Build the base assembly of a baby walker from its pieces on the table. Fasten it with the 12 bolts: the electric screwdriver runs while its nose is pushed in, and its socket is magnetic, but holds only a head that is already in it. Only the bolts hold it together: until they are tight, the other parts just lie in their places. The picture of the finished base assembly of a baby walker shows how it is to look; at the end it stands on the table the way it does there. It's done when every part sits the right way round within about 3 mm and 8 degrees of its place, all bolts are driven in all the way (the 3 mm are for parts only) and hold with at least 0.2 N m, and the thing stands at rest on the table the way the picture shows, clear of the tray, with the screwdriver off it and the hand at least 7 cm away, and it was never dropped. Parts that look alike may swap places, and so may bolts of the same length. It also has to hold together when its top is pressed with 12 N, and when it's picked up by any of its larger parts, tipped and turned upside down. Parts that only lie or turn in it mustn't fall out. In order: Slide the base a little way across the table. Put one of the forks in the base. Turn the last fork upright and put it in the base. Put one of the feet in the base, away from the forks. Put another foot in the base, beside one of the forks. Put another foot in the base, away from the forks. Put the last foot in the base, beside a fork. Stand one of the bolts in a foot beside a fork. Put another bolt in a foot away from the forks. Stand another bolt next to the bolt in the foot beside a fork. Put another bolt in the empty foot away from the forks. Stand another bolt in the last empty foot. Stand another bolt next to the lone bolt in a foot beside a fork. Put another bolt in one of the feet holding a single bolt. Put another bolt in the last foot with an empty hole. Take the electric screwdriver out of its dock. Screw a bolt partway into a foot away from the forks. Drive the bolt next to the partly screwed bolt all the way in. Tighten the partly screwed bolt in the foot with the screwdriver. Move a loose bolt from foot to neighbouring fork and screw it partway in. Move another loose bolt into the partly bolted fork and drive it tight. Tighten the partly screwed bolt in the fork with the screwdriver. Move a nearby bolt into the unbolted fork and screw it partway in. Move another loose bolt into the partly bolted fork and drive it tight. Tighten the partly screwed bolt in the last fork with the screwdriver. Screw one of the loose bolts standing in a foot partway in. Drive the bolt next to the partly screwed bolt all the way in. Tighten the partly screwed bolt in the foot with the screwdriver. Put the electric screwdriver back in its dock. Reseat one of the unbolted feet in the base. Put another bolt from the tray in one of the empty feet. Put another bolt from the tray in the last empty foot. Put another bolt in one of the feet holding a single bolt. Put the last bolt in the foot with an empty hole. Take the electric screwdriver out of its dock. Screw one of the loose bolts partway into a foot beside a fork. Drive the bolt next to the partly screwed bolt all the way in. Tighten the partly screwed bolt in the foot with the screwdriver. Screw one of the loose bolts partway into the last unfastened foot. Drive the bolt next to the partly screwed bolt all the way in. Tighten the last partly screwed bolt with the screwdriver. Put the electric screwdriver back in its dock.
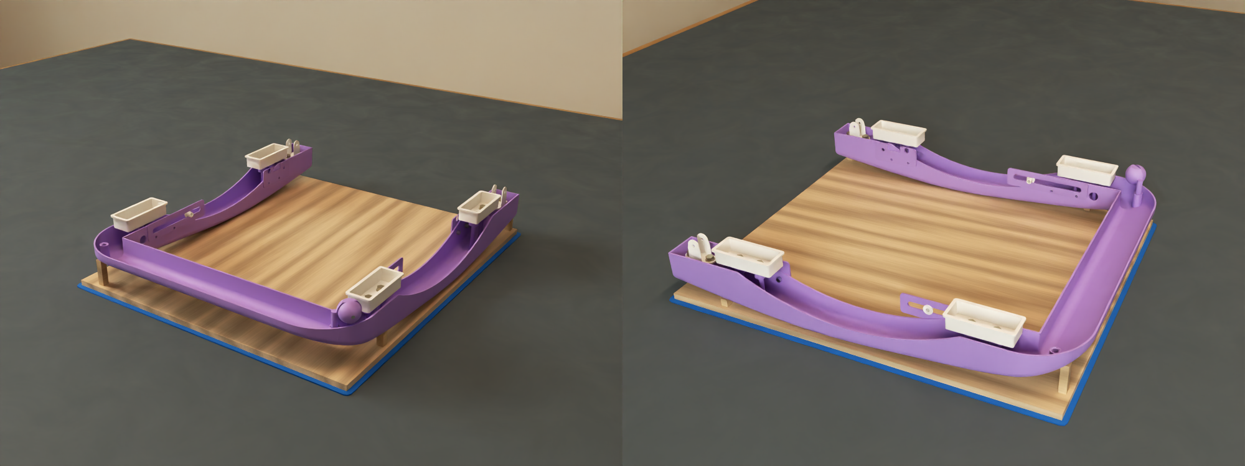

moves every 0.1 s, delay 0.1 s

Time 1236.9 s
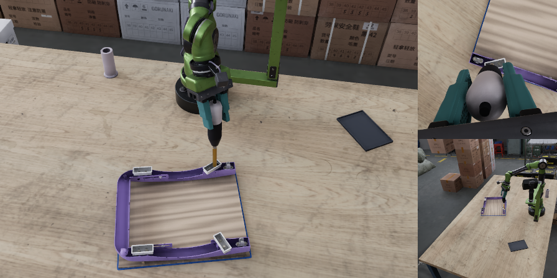C546 R504690448518595473418500443037e497610537

R500504500
R500504500
R500504500
hold
hold
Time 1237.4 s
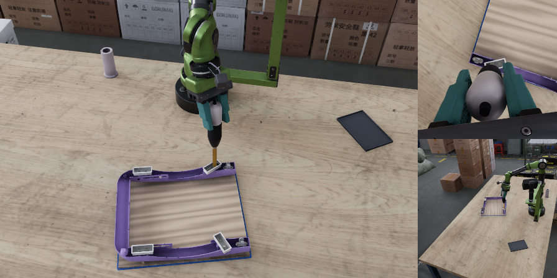C546 R504691448518595474418500443037e497610536

hold
hold
hold
hold
hold
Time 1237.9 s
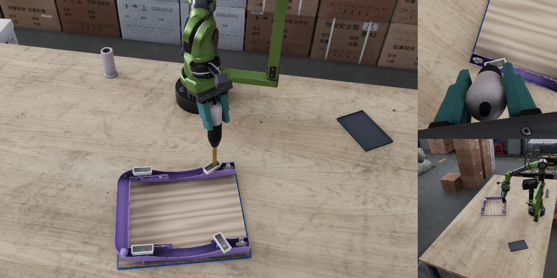C546 R504691448518595474418500443037e497610536

hold
hold
R500500501
R500499501
R500499500
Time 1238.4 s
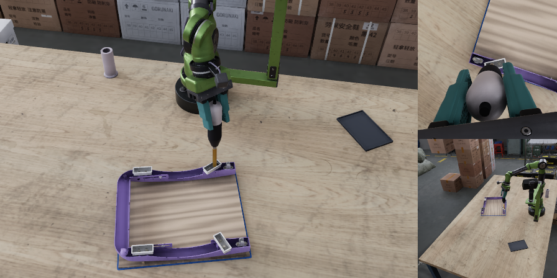C546 R504690448518595473418500443037e497610537

hold
hold
hold
hold
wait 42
R500498500
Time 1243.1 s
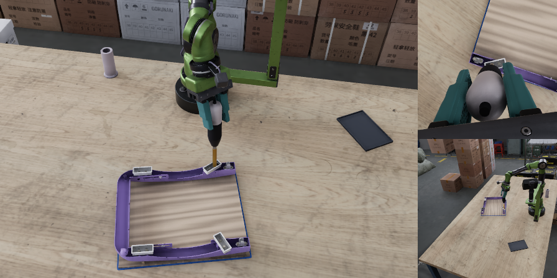C546 R504690448518595473418500443037e497610537

R500495500
R497489498501500500500
R492484494
R491487493501500501500
R493493495
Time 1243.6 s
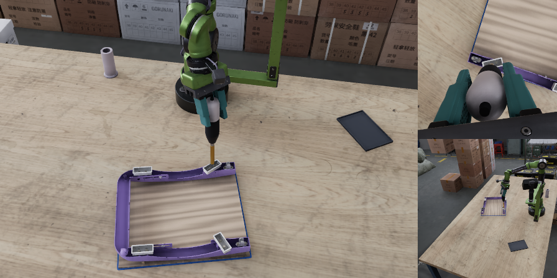C546 R502686447518595475418500443037e497610536

R495497497
hold
hold
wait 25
R500501499
R501503499
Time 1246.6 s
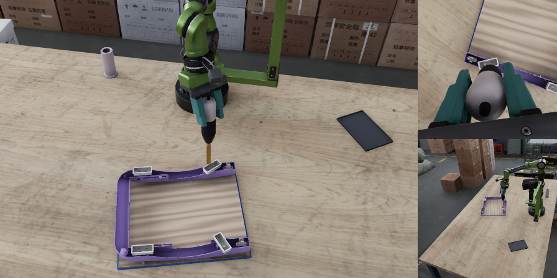C546 R501685446517595475418500443037e496610535

R501505499500500499500
R500508498
R500508499
R500505500
R500502500
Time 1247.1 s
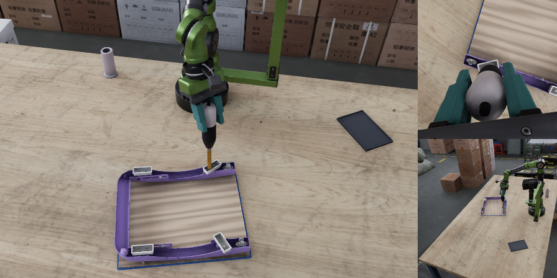C546 R501689445518595475418501443037e496610533

hold
hold
R500499500
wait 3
R500500500
hold
R500500500
R500500500
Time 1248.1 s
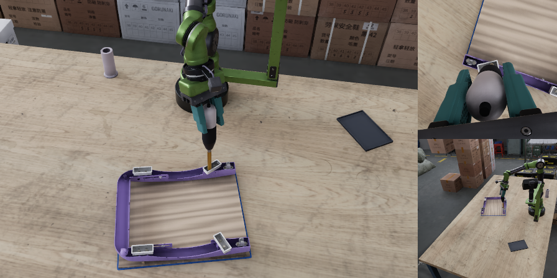C546 R501690445518595475418501443037e496610532

R500501501
hold
R500500500
hold
R500500500
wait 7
R500501500
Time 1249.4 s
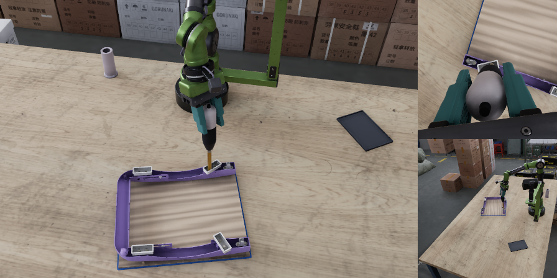C546 R501690445518595475418501443037e495610532

R500501500500495500500
R501501501500489500500
R501500500500486500500
R501499500500485500500
R501499501500485500500
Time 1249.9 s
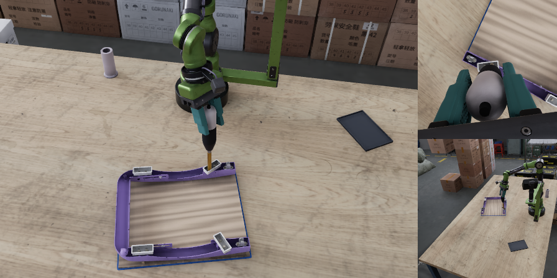C546 R501691445522595478428501431037e495610531

R501499501500485500500
R500499501500485500500
R500499501500486500500
R500499501500486500500
R501499501500486500500
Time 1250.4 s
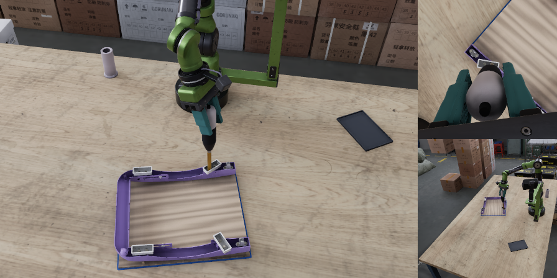C546 R502691446527595485450501414037e494610527

R500500500500490500500
R500500500
hold
hold
hold
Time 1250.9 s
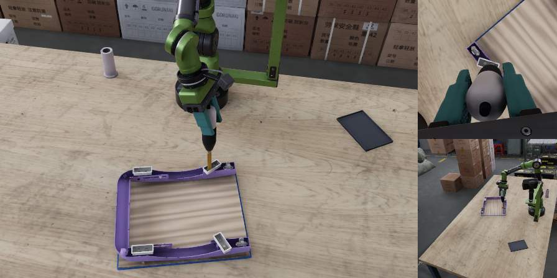C546 R502691446528595488460500408037e493610525

hold
hold
hold
hold
hold
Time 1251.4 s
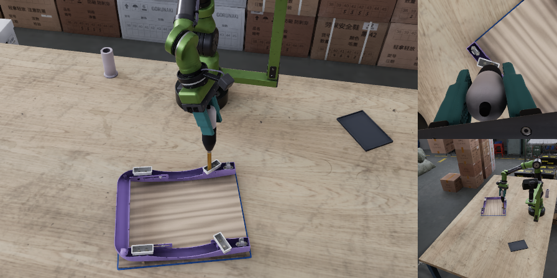C546 R502691446528595488460500408037e493610525

hold
hold
hold
hold
hold
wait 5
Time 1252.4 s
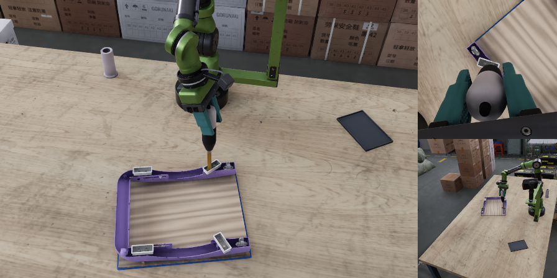C546 R502691446528595488460500408037e493610525

hold
hold
hold
hold
hold
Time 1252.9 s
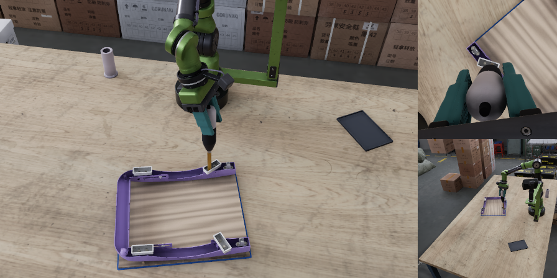C546 R502691446528595488460500408037e493610525

hold
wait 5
R499498501
R499497501
R499495501
R499495501
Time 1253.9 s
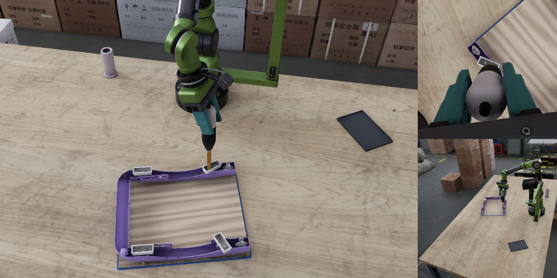C546 R502691446528595488460501408037e493610526

R499496501
hold
hold
hold
hold
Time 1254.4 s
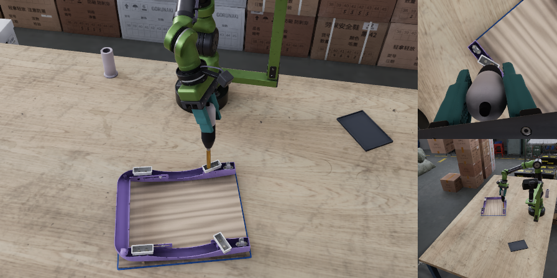C546 R501689446528595488460501408037e493610526

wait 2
R500499501
hold
R499499501
R499499501
hold
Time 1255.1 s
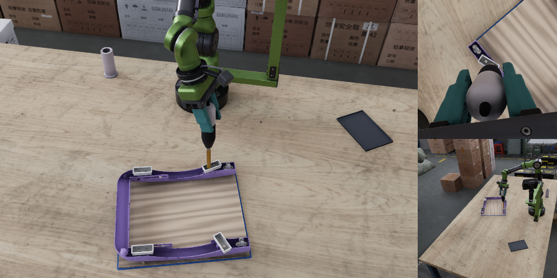C546 R501689447528595488460500408037e493610527

R500499501
hold
R500498500
hold
hold
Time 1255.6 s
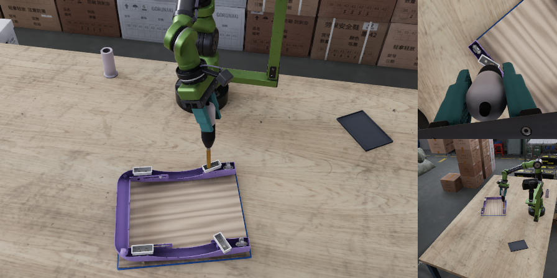C546 R501689447529595488460500408037e494610527

R500498500
hold
hold
hold
R500500500
hold
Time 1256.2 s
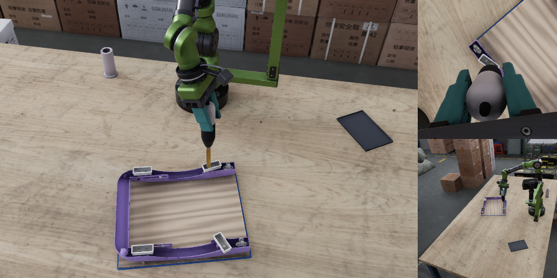C546 R501689447528595488460501408037e494610527

hold
hold
hold
hold
R500499501
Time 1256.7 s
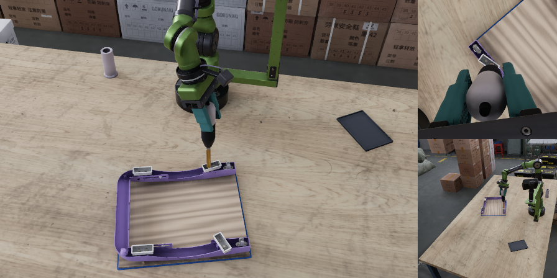C546 R501689447528595488460500408037e494610527

hold
R499499502
R499499502
hold
hold
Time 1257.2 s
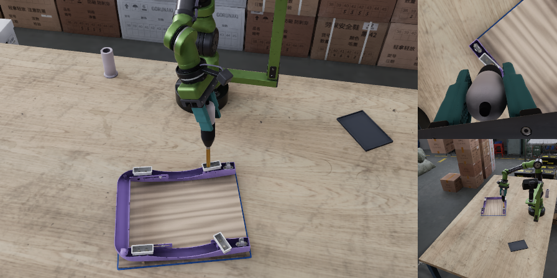C546 R501689448528595488460500408037e494610528

hold
R500500500
hold
hold
hold
